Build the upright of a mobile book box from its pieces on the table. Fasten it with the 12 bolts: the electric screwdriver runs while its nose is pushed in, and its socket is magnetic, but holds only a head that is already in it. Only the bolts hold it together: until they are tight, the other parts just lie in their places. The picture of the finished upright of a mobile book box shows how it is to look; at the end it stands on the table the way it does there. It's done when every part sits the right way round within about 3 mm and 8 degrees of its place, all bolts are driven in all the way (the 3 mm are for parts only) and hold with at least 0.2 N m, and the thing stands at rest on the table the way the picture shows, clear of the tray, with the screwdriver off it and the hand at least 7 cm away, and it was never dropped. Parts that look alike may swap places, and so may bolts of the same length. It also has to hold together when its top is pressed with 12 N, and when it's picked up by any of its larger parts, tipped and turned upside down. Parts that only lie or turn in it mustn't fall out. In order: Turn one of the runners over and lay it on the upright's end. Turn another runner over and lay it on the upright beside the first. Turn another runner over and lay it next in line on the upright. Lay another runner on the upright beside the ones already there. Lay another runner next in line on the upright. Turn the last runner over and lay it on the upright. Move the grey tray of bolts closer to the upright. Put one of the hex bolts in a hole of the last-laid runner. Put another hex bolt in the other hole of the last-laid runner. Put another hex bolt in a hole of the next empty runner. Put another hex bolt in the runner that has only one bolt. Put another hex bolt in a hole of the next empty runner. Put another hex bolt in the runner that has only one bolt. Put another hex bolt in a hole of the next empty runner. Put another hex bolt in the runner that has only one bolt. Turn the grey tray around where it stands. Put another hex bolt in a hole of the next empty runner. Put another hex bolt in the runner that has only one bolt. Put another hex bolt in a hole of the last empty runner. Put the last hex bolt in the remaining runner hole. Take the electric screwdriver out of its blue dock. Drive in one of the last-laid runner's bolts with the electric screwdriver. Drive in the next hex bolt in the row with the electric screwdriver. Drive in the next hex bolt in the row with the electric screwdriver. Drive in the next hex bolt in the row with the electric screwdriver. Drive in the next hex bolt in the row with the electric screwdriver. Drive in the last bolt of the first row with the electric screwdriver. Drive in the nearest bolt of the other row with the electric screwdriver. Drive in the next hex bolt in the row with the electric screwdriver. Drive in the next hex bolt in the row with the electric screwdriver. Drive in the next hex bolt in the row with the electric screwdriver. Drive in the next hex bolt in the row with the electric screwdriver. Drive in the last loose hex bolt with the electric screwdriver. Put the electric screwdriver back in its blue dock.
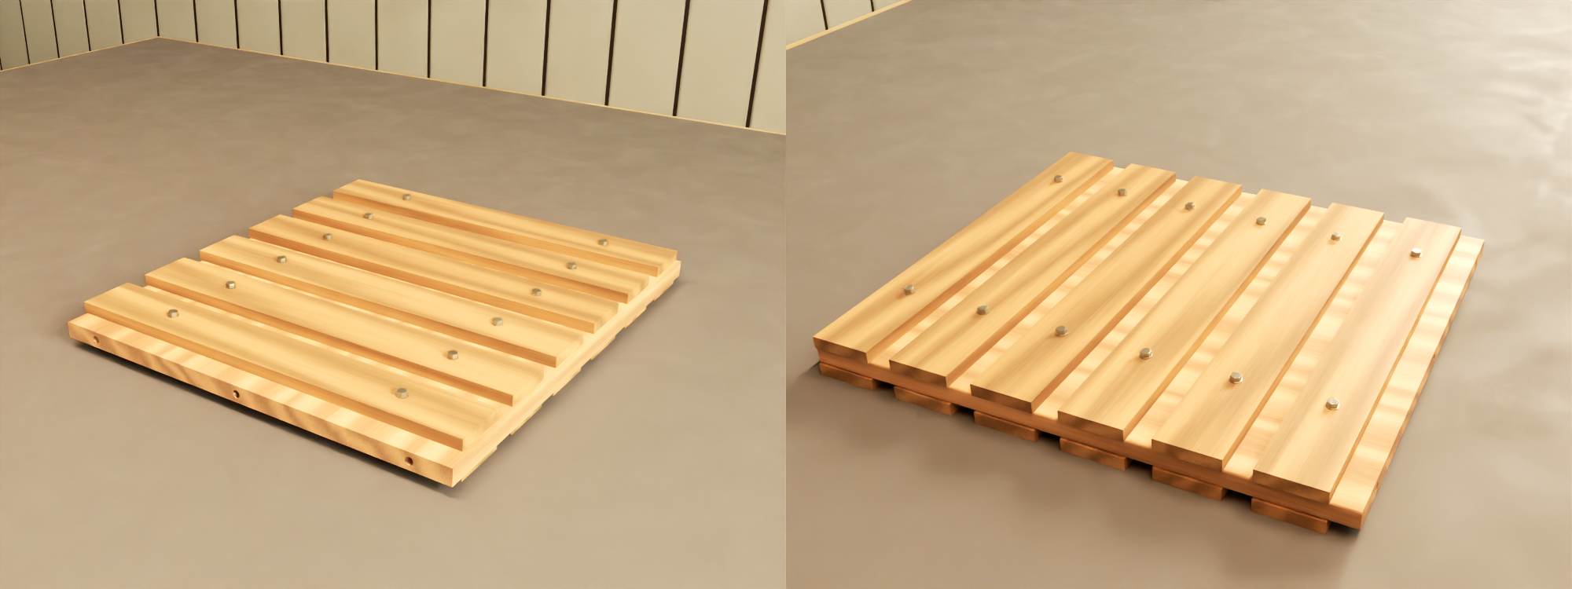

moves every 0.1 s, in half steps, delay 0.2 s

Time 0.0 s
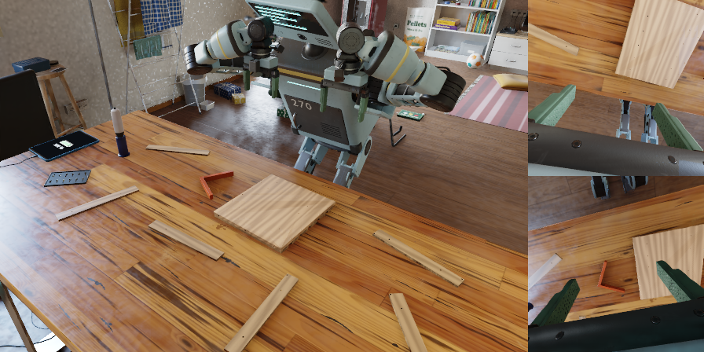C532 R499620591500600500580500440110e440601626 L558611522500600500420500560110e627592522

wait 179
L500500500500500500460
L507508495500494500460
L514518488500486500460
L524528480500476500464
L533536474500468500500
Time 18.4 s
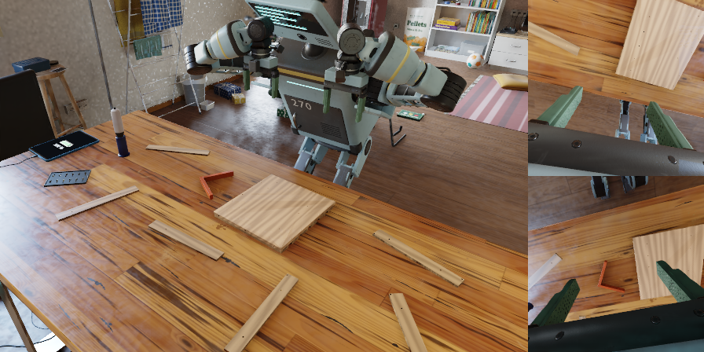C532 R499620591500600500580500440110e440601626 L559613521500600500417500556077e628593522

L538542471500466500500
L538544471500464500500
L538542471500464500500
L538542471500464500500
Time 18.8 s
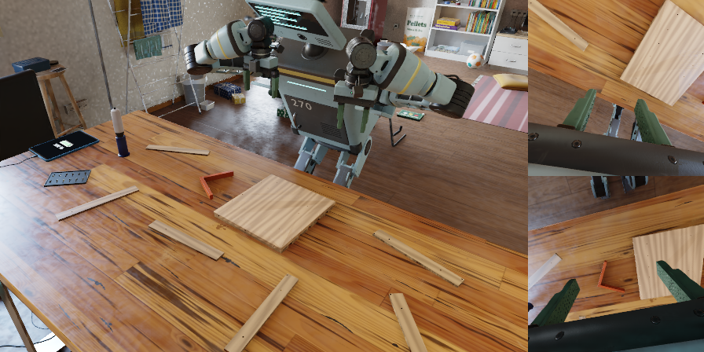C532 R499620591500600500580500440110e440601626 L567622515500600500406500533056e637599523

L538542471500464500500
L538542469500464500500
L537542468500464500500
L536542470500464500500
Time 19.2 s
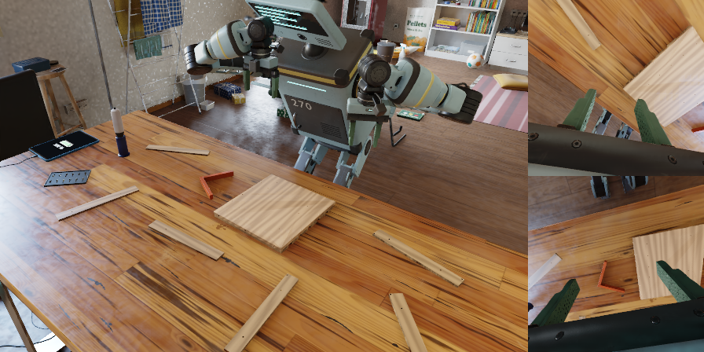C532 R499620591500600500580500440110e440601626 L575631508500600501400500507056e645605526

L538544471500464500500e534514516
L538544471498464500500
L538544471498464500500
L538544473500464500500
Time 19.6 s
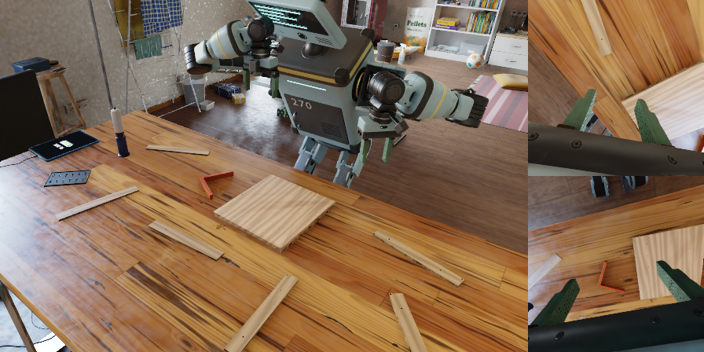C532 R499620591500600500580500440110e440600626 L584640502500600500402500479056e652608529

L538540471500464500500
L538542471500464500500
L536542472500464500500
L536540472500466500500
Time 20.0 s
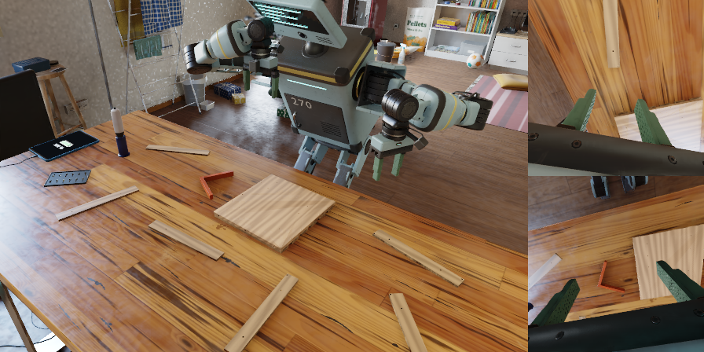C532 R499620591500600500580500440110e440600626 L593651495500600501413500450056e657612532

L529532477500474500500
L522524482498480500500
L512514490498488500500
hold
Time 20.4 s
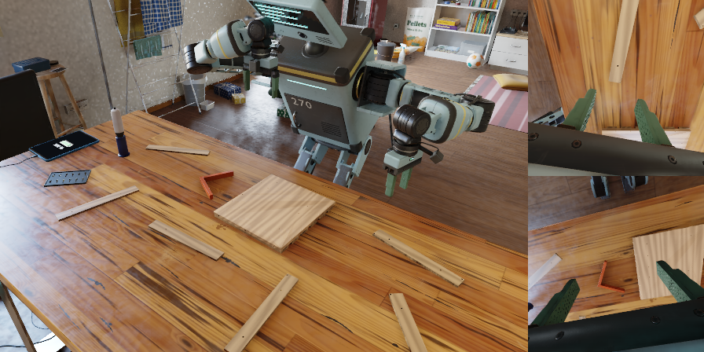C532 R499620591500600500580500440110e440600626 L599658490500600500424500435056e660614535

L500500500
hold
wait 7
L505510495
L511526486
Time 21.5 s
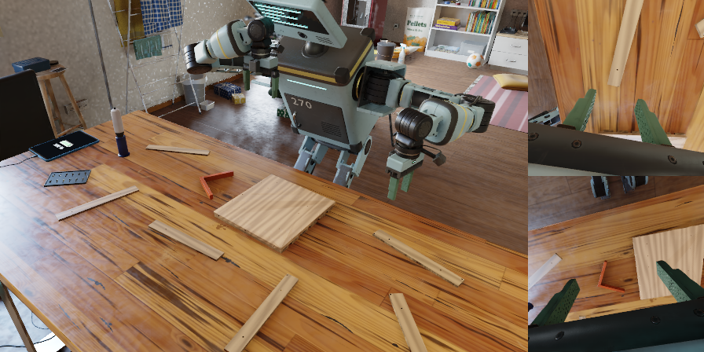C532 R499620591500600500580500440110e440600626 L599658490500600500425500434056e661615535

L521544473
L532562461
L535574456
L535576454500502500500
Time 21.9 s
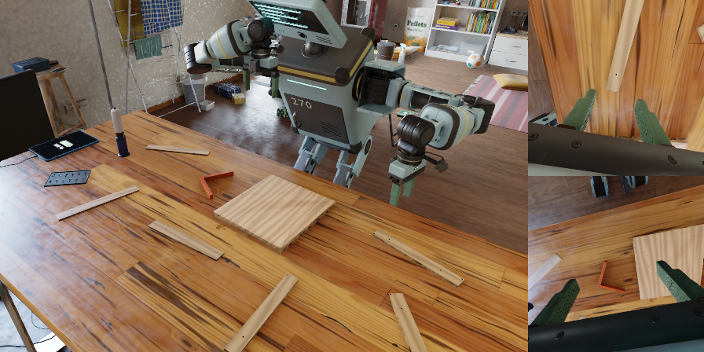C532 R499620591500600500580500440110e440600626 L602665486500600500425500434056e661616535

L535574456
L532572459
L527566466
L519556477
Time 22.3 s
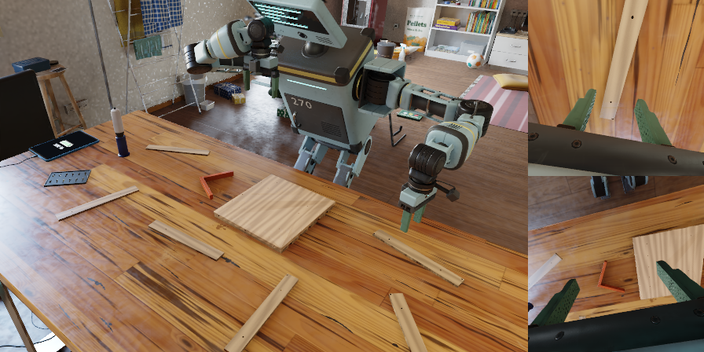C532 R499620591500600500580500440110e440600626 L610681476500600501424500435056e660619534

L511550486
L503546493
L500540498
L502528500
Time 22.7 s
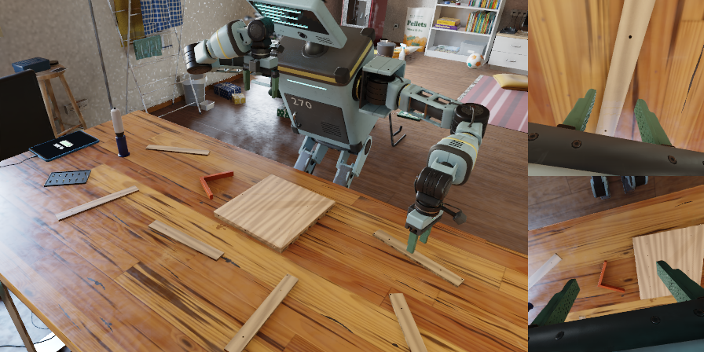C532 R499620591500600500580500440110e440600626 L613694472500600501424500435056e657622532

L502518500
L500512498
L500508498
hold
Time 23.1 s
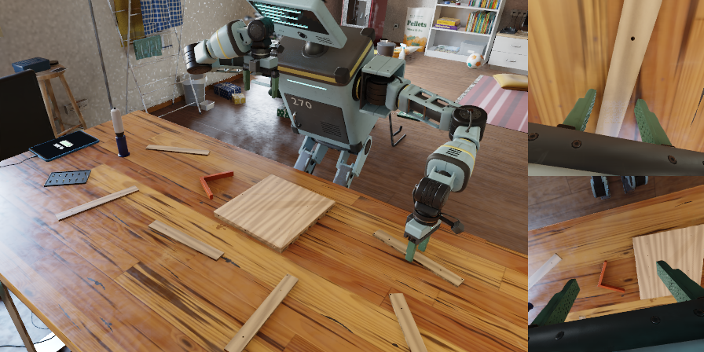C532 R499620591500600500580500440110e440600626 L614699472500600500424500435056e656623532

hold
hold
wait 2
L500500500500500500460
L500500500500500500460
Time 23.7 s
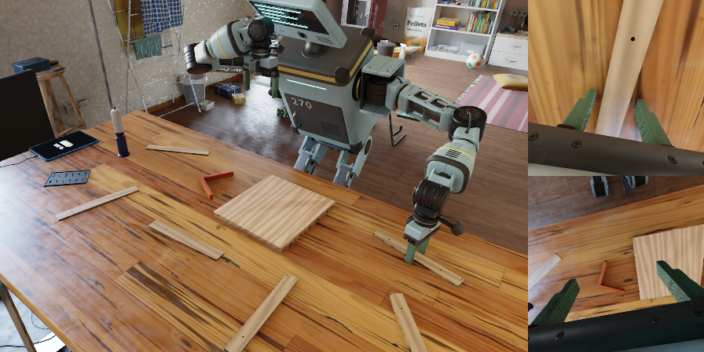C532 R499620591500600500580500440110e440600626 L614700471500600500424500435056e656623532

L500500500500500500460
L500500500500500500460
hold
hold
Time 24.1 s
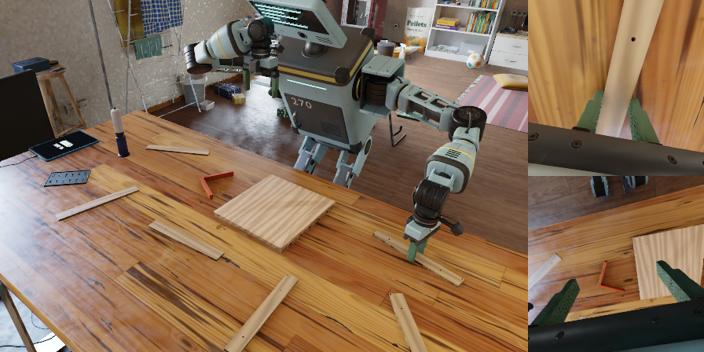C532 R499620591500600500580500440110e440600626 L614700471500600500424500435035e656623532

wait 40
R498500498498504498460e497496507 L500488500
R494500491500508492460e488488520 L500466500e506486503
R488498486499514486460e482486531 L495438503
R483496481497520481466e478488539 L482416509
R480500476498524477500e478494541 L472424517502504502500
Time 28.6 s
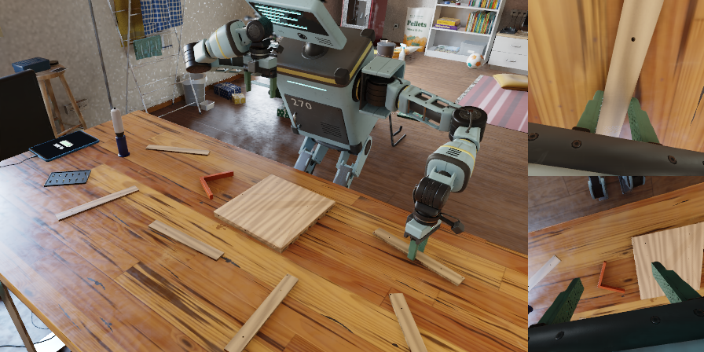C532 R498620589504600500577497437083e438598630 L614695471500600500424500435035e658620532

R480496474499526475500e478494543 L466440520502512509500
R480494476499526473500 L461460521503518515500
R480496476499526473500e483516527 L457472522502524521500
R478496476501526474500 L450474525502528523500e507494505
